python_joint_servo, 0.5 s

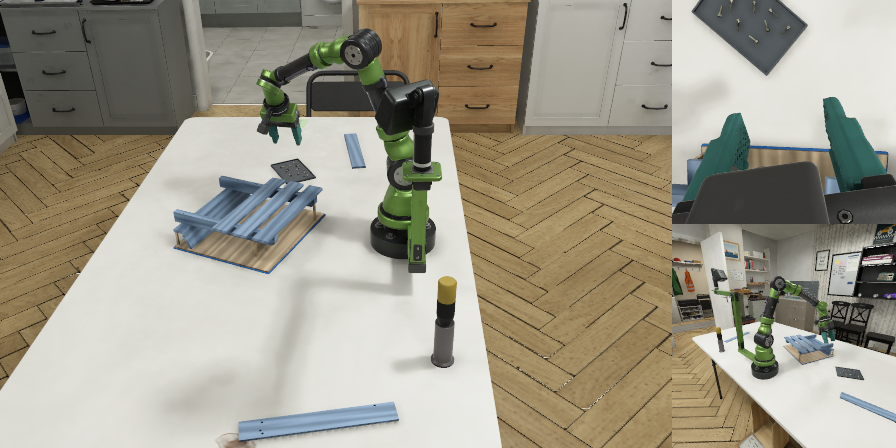R joints -2 15 -31 107 -37 64 67, 328 -247 183, -8 -41 -91, -98 18 0, 58. Camera 27 1501 971, 8 -85 -52, -100 -8 -3
arm.servo_j([-0.037, 0.257, -0.536, 1.868, -0.652, 1.113, 1.166])
arm.gripper.move(0.058)

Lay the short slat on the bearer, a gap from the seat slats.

arm.servo_j([0.070, 0.566, -0.640, 1.530, -0.625, 1.437, 1.363])
arm.gripper.move(0.061)
